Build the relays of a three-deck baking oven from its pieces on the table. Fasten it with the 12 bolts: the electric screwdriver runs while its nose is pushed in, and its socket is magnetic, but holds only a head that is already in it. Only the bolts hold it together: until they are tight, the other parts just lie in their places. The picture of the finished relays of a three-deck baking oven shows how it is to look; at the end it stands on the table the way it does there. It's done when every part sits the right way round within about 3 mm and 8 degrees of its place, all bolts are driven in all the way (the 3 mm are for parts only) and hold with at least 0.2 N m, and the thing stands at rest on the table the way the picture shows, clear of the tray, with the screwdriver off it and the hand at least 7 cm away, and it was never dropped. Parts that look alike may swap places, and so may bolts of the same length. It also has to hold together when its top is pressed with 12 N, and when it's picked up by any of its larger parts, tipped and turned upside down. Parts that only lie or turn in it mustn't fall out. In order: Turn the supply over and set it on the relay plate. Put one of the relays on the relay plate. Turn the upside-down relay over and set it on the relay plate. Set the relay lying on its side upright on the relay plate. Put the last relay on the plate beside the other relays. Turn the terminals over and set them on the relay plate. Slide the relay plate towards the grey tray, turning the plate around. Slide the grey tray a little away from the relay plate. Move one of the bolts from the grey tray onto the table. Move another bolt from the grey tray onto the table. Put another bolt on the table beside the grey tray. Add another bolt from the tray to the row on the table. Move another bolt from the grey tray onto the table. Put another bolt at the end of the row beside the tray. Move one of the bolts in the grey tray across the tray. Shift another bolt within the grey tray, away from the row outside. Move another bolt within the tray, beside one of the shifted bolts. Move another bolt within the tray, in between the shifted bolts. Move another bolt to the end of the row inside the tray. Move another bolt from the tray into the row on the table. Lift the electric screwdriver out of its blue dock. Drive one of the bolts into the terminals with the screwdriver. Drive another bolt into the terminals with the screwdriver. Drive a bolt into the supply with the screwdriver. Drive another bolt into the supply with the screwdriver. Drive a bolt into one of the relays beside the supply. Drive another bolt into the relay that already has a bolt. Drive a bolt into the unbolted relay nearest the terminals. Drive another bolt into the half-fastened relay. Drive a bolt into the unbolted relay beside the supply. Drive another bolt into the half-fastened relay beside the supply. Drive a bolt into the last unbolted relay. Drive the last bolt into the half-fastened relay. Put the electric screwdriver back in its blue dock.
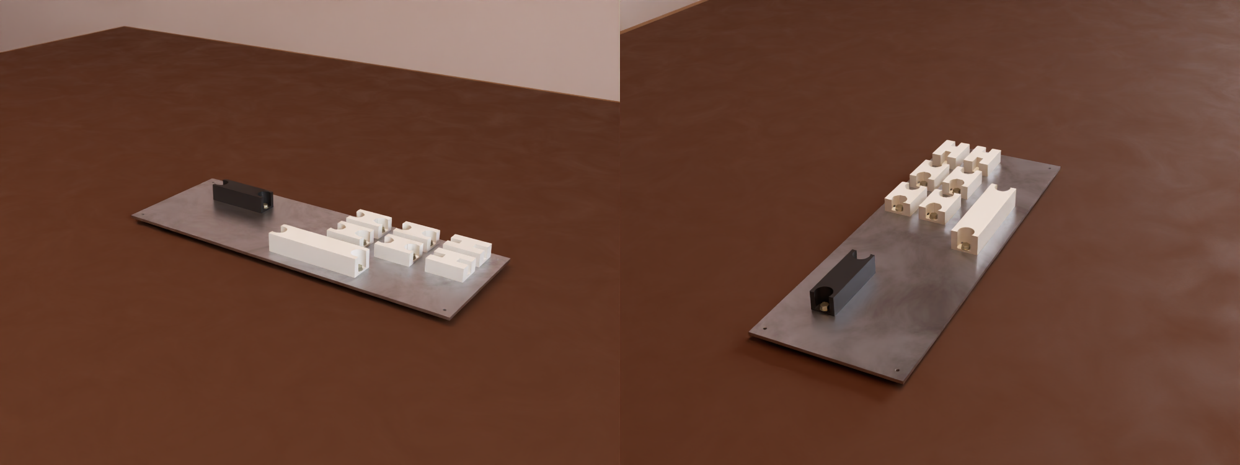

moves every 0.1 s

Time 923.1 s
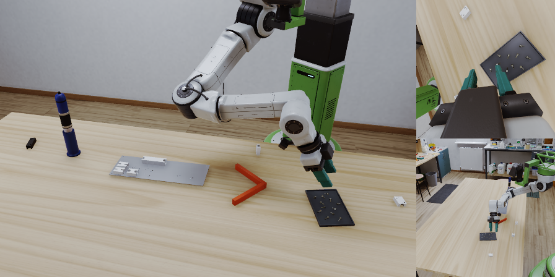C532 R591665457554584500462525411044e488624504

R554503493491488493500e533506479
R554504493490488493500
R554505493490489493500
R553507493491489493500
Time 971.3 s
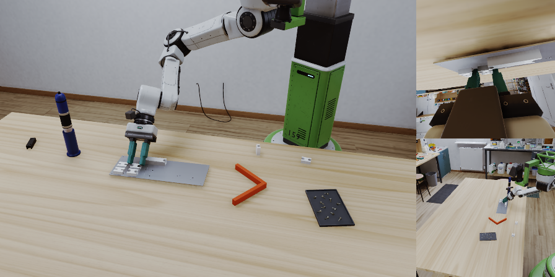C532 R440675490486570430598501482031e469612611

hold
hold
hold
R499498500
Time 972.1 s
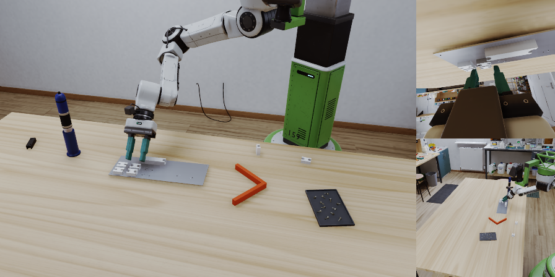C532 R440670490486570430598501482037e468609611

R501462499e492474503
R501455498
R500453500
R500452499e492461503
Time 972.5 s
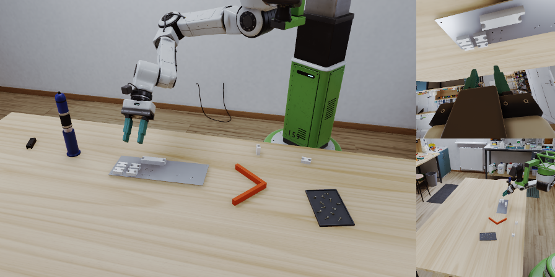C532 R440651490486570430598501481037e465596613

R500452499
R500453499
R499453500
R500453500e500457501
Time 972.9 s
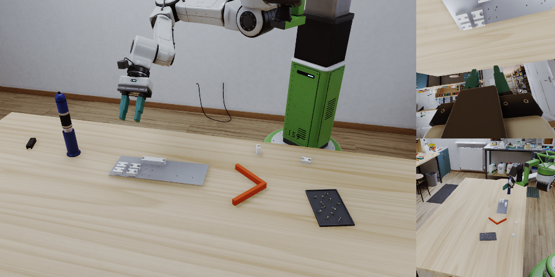C532 R440631489486570430598501481037e462578614

R500453500
R500457500
R501464500
R501472500
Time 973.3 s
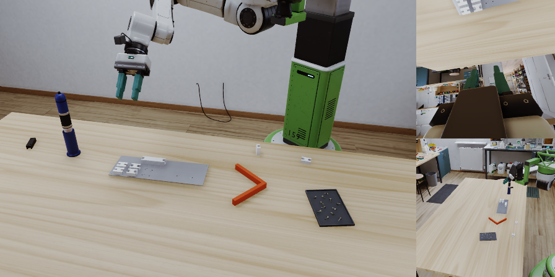C532 R440614489486570430598501481037e463561614

R501482501
R501492501
hold
hold
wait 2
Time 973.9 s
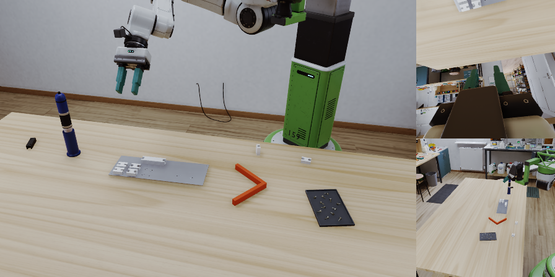C532 R440611490486570430598501482037e464557614

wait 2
R500499500
hold
B500499500
B503492500
B506482500
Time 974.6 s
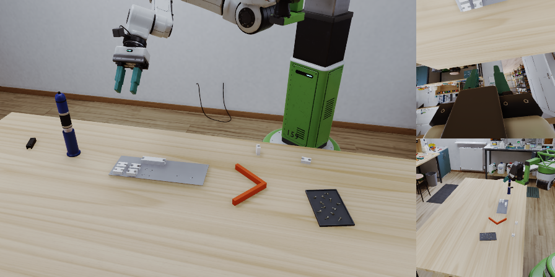C532 R438611491486570430598501482037e463556615

B510472500
B513462500
B515454501
B518448501
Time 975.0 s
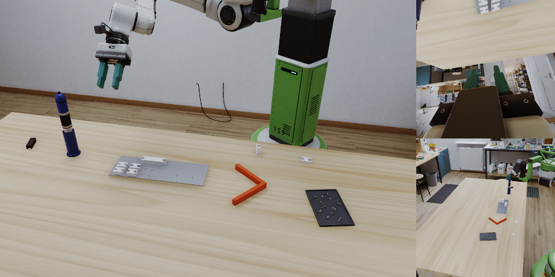C532 R422611500486570430598501482037e448556623

B520443500
B521439500
B521439501
B520440501
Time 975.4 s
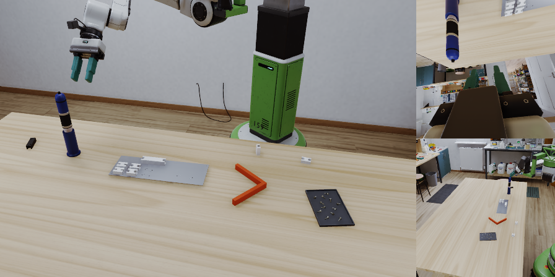C532 R398611514487570430598501482037e425556637

B519443500
B518448500
B516455500
B512464500
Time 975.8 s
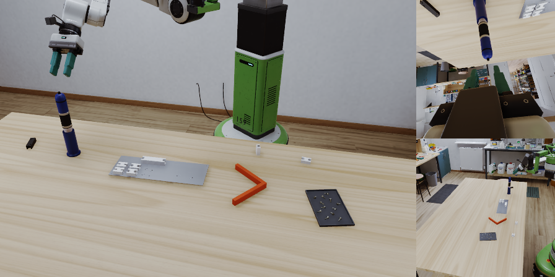C532 R378611525487570430598501482037e404556649

B509473500
B506484500
hold
hold
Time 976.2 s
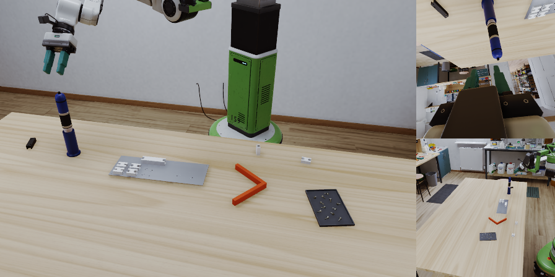C532 R373611528487570430598501482037e397556653

hold
hold
hold
R500500500
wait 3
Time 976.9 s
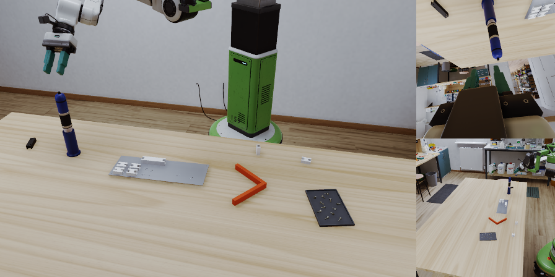C532 R373611528487570430598501482037e397557653

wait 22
R501500500500500500508
R505501498500501498500
R510502496501501496500
R519503492502502493500
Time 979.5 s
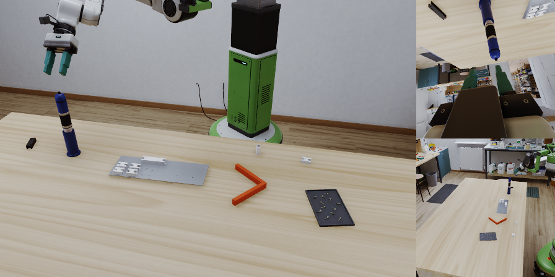C532 R375611527488571431598498481045e396557652

R528504488502503490500
R537505480503505487500
R541507473504506485500
R541507466505506485500
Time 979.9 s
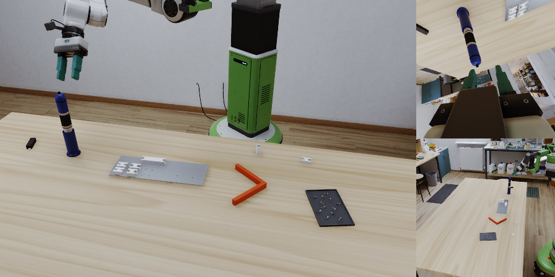C532 R389614519497575434595481474045e391559643

R537507463505506486500
R535507461505505487500
R536507462505505488500e486503447
R538506463506506489500
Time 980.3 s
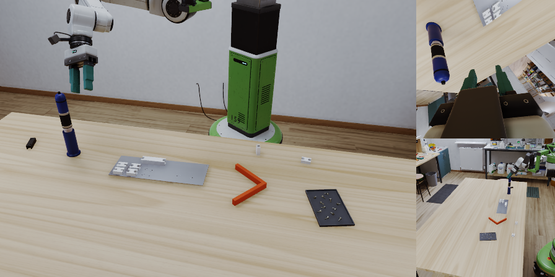C532 R404617503507579440587466465045e383561622

R540506465507506489500
R542507468507506490500
R545508471507506490500
R548509476508507491500e503503448
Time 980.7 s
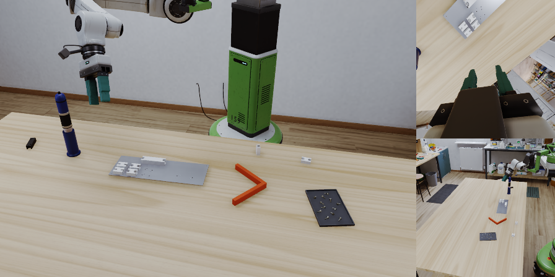C532 R422620489514584447577457453045e381564599

R549509481509507491500
R550510485509507492500
R551510487509507492500
R553511490509507493500
